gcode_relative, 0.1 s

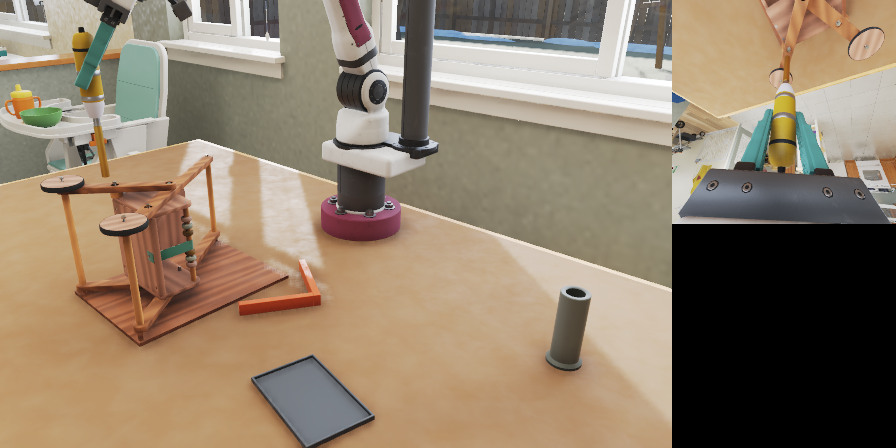R 495 -102 1121, 44 -27 -86, 51 86 0, 31. Camera 865 758 1261, -66 -64 -40, -69 72 0

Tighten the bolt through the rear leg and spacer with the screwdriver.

G91 G1 X0.0 Y0.0 Z0.0 A0.0 B0.0 C0.0 S1.2
